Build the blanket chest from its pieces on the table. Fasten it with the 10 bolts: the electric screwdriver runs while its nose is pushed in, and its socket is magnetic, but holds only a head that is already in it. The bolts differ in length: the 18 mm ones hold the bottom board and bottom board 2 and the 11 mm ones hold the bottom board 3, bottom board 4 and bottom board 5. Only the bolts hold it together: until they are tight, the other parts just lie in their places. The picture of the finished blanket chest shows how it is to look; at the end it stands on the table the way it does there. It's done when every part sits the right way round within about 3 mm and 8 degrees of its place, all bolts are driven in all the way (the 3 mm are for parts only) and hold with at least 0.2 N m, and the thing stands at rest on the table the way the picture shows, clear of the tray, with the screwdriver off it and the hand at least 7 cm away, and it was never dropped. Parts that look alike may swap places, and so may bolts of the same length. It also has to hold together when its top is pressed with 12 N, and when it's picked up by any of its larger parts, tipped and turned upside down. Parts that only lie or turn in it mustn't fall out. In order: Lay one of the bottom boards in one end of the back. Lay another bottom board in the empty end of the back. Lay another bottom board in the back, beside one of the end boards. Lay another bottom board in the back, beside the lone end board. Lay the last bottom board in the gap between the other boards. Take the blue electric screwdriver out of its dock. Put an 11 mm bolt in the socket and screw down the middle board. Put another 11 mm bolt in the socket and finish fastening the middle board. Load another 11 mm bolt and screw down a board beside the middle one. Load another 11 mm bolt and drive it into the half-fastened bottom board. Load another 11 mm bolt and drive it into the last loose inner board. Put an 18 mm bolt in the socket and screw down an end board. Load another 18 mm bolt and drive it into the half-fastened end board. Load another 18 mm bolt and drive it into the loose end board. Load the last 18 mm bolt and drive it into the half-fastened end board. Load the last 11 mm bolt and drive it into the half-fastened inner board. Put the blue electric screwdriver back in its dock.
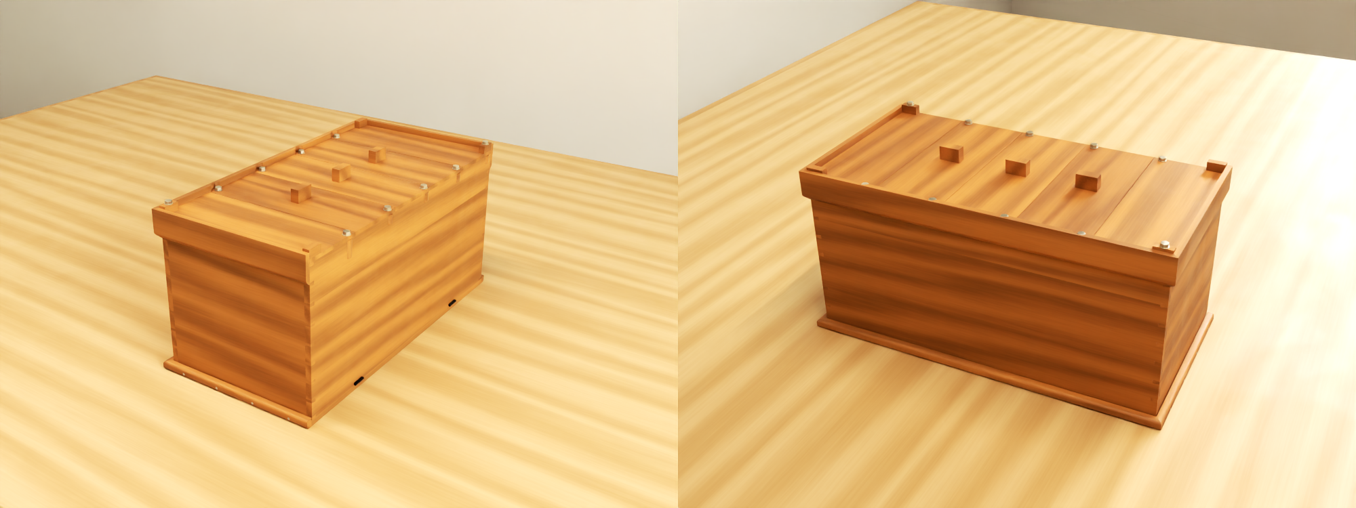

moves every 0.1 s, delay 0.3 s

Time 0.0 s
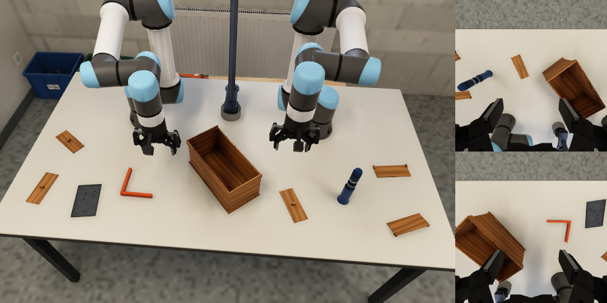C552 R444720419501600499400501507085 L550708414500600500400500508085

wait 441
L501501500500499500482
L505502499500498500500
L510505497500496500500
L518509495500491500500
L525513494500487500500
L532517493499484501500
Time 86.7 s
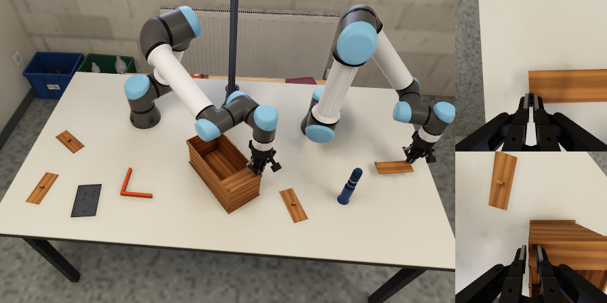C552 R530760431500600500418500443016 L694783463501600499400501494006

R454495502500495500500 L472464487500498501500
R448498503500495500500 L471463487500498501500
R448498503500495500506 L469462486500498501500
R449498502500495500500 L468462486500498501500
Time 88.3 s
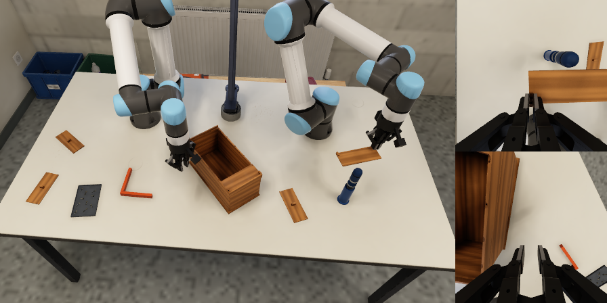C552 R453759433501600499435500424022 L631737441500600500402500478006

R448506500500495501500 L449504499500496501500
R448506501500496501500 L449502502499496501500
R447508502500496501500 L449503504500496501500
R449509503500495501500 L450504505500497501500
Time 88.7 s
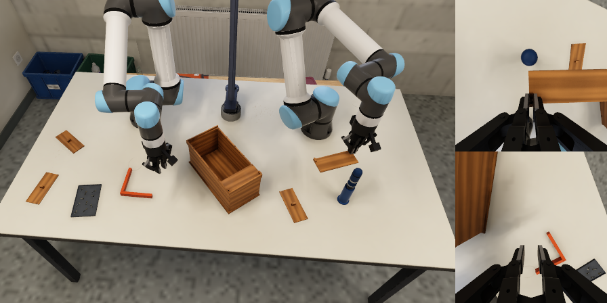C552 R431762433501600499441500419022 L609739439500600500404500472006

R450510503500495501500 L449505506500497501500
R449510502500496501500 L450504508500496501500
R447510501500496501500 L452504510500496501500
R448510501500495501500 L453504511500496501500
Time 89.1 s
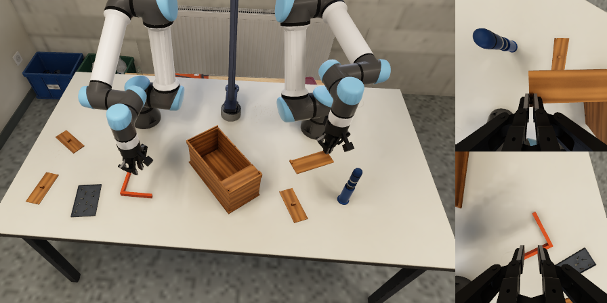C552 R409766434501600499447500415022 L587741441500600500406500467006

R450509501500495501500 L452504513500496501500
R451508501500495501500 L452503515500497501500
R450508501500495501500 L451503517500497501500
R450509501500496501500 L453503518500496501500
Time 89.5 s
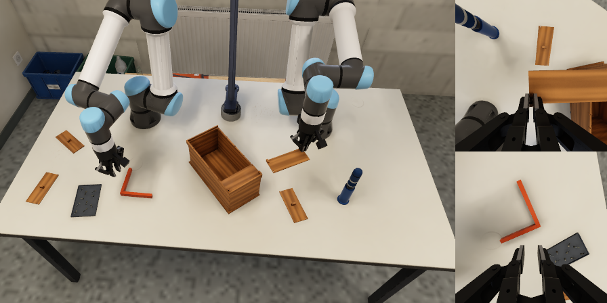C552 R386770435501600499453500412022 L566743445501600500408501461006

R450510502500496501500 L453503519500496501500
R451509502500496501500 L453504521500497501500
R452507500500495501500 L453506523500497501500
R452506500500495501500 L456504524500497502500
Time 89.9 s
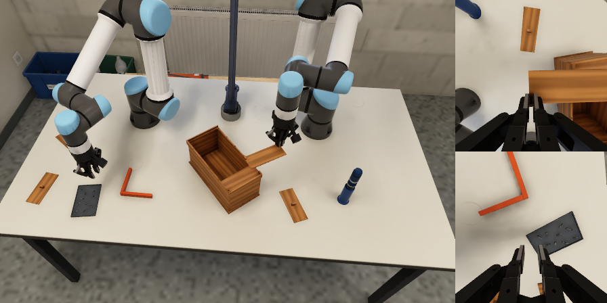C552 R364774435501600499459499409022 L545744453501600500410501456006

R451507501500495501500 L457503526500496502500
R450508501500496501500 L458503527500496501500
R451509501500496500500 L459503527501497501500
R451510501500495500500 L460504528501497501500
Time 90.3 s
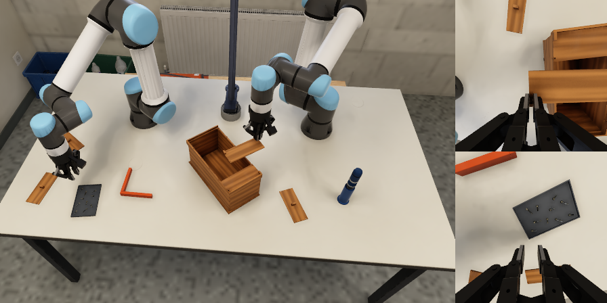C552 R343777435500600499466499406022 L525745463500600499412500452006

R450511501500495501500 L461506530501497501500
R455510501500496501500 L465508527500497501500
R462508502500497501500 L468508523500497501500
R474505501500498501500 L478508515
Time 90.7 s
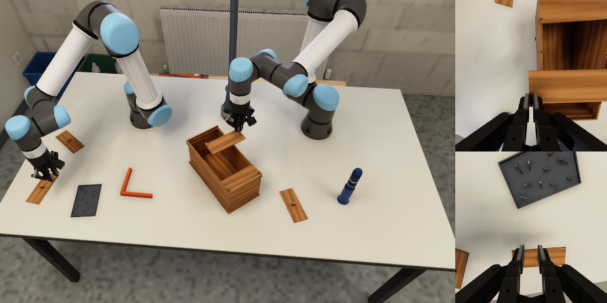C552 R321781436501600499473500404022 L507747475501600500415501447006

R483503501500498501500 L488508508
R493501500 L496506502
R498500500 L500503500
hold
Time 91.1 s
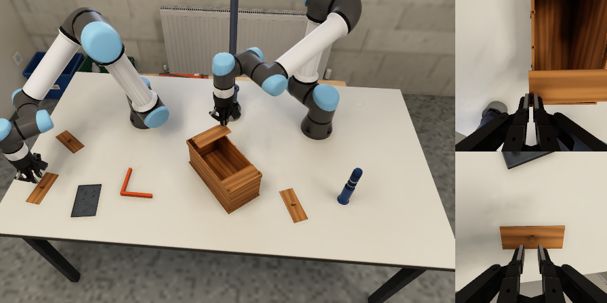C552 R306784436500600500477500403022 L495750484501600500417500444006

hold
hold
hold
hold
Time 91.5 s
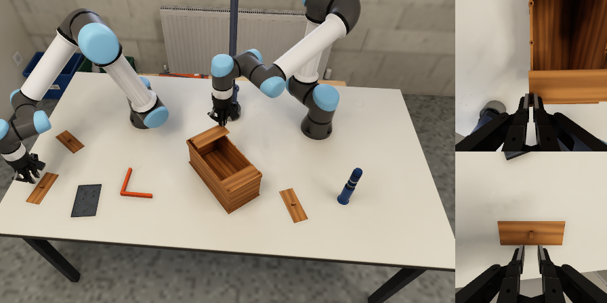C552 R305785436500600500478500402022 L495751484500600500417500444006

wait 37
R500503500 L498502502
R500507500 L497506504
R502514499 L496510506500500501500
R504521498 L496512508499500501500
R504522499 L496512508
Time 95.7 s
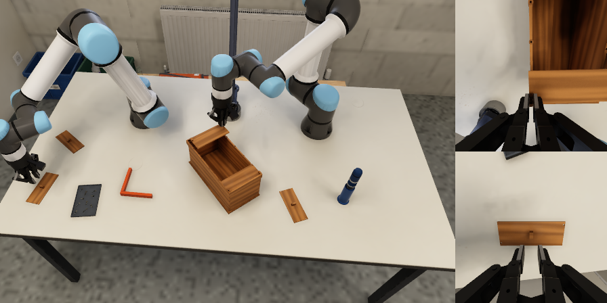C552 R305786436500600500478500402022 L494753485500600500417500444006

R502517499 L496510506
R501511500 L497508503
R501508501 L499507501
R500505500 L500506501
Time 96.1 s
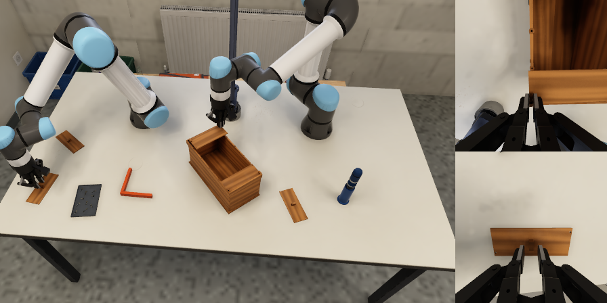C552 R306794435500600500478500403022 L492758488500600499417499444006

R501504500500501500478 L500505501
L499503501
R500500501 L498501501
L498500501
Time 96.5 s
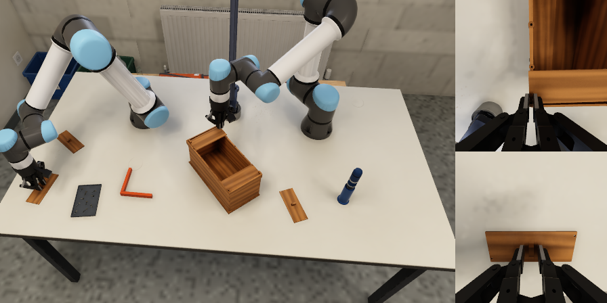C552 R307797436500600500477500403014 L492760488499600499417499444006

hold
L499501500
hold
hold
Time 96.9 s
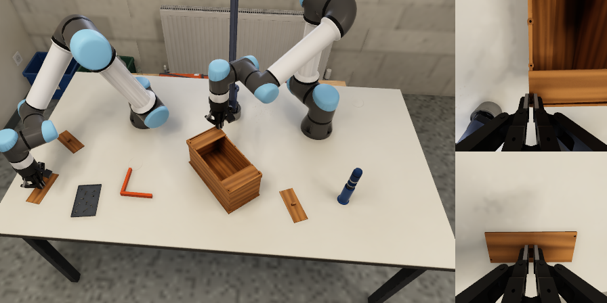C552 R307797436500600500477499403007 L492761488499600499417499444006

L500500501
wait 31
R500498499 L500500501501500500514
R501494499 L500500501501500500510
R505488500
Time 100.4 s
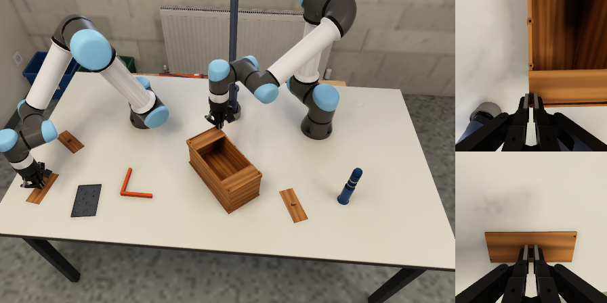C552 R307797436500600500477500403007 L491761488499600499417499444006

R516481501500501500500
R528478503500503500500 L500498500
R538481505500505500500 L500494500
R545486506500506499500 L502490497500499500500
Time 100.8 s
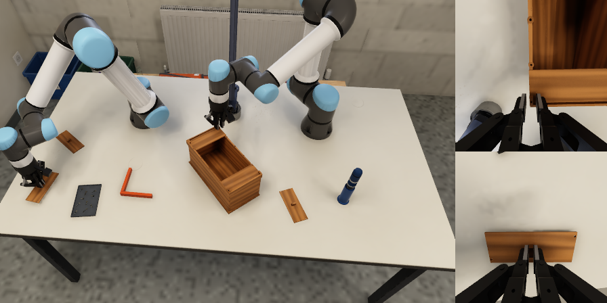C552 R308793436500600499477499403007 L491761489499600499417499444016

R549487506501505499500 L509486490500496500500
R551487506501505499500 L518484482500491500500
R551487507500506499500 L527488475500487500500
R552487507500506499500 L532494469500484500500
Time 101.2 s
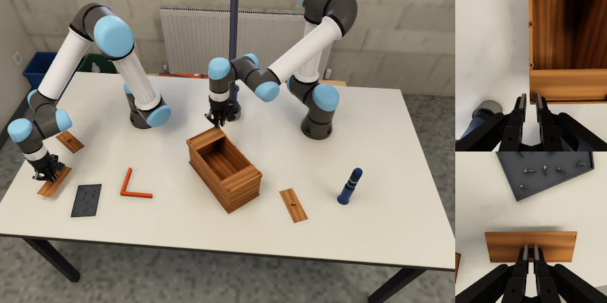C552 R329785438499600499469499405007 L493757487499600499418499442016

R550487506500506499500 L535498468500482499500
R549487506501506499500 L536501467500482499506
R549486506501505499500 L536505466500483499500
R551485507500505499500 L536507466499483499500
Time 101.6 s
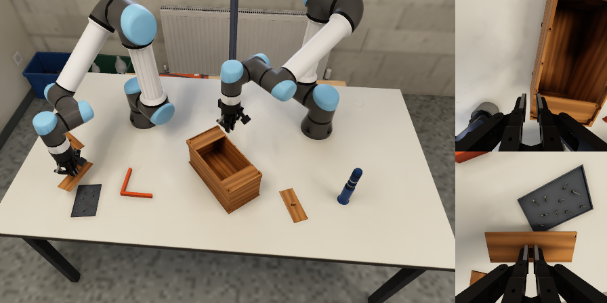C552 R351779442500600499460499408007 L506753475499600500434499425016

R551485508500506499500 L534508467499482499500
R550486508500506499500 L533509467500482499500
R549486506501506499500 L533512467500483499500
R550486505501506499500 L535515467499484499500
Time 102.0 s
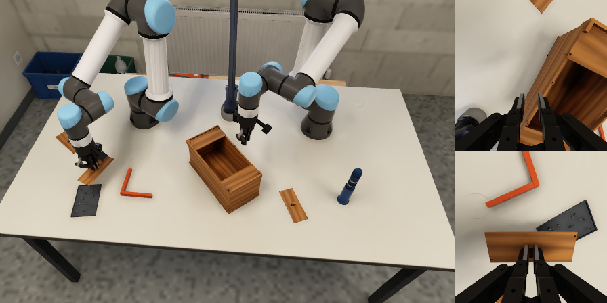C552 R373773445500600499452499412007 L522756460499600500456499410022

R550486506500505499500 L534516468499484500500
R551486507500505499500 L533518469500484500500
R550486506500506499500 L533520469500484499500
R548487505500506499500 L533522469499484499500
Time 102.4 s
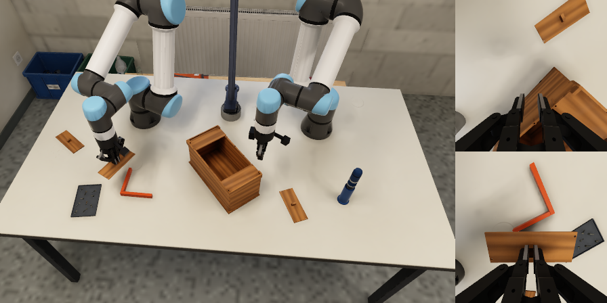C552 R395767448500600499445499416007 L537762446499600500479500402022

R548488504500505499500 L532524469499484499500
R550487503501506499500 L532525469499485499500
R550487504501506499500 L532525469499485499500
R551486505500505498500 L530524471499486500500
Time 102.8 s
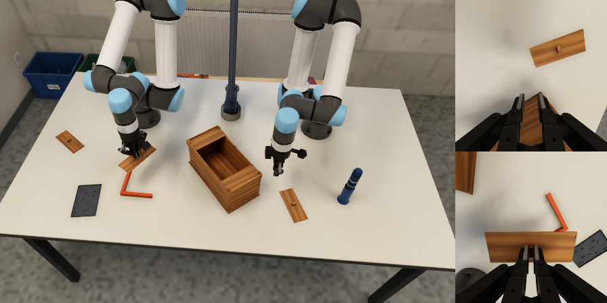C552 R416762451499600499438499422007 L551771433499600500504500400022

R551487506500505498500 L526521475499488500500
R550489507500506499500 L520515481499490499500
R551493507500506499500 L513510487500493499500
R551496507500506499500 L507506493499497500500
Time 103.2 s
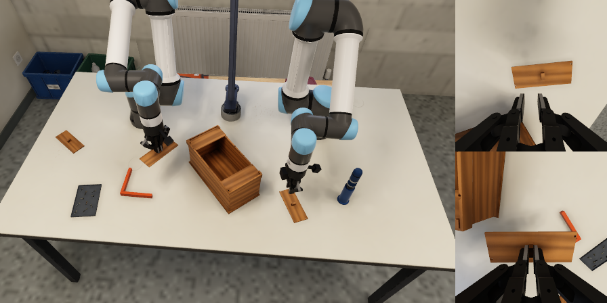C552 R435756454500600499432499426007 L563780422499600500522501403022

R553498506501506499500 L502503497499499500500
R553499504500506498500
R553501505500506498500 L500500500
R549502506500505499500
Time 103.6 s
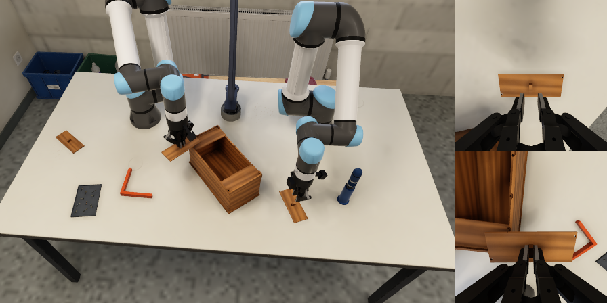C552 R460754458500600499425499434007 L568784417500600500531500405022

R544502506500505499500
R535502505500504498500
R525501503
R515500501500501499500
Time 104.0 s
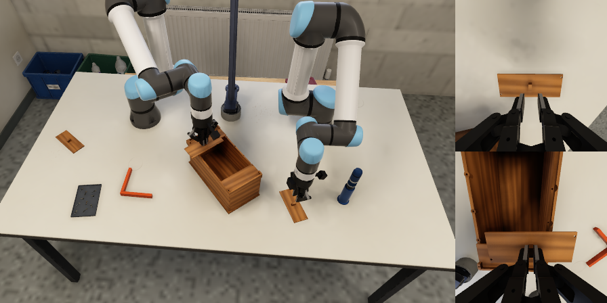C552 R479754460500600499420499440007 L568784417500600500531500405022

hold
hold
R500500499
hold
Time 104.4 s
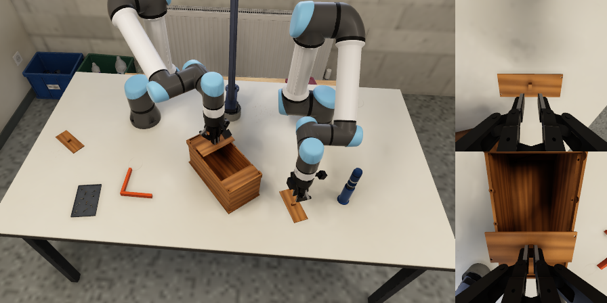C552 R488754462501600499418500442007 L568784417500600500531500405022

hold
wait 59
R500502500 L500502500
R500507499 L499506501
R500510499501500500500 L498513501
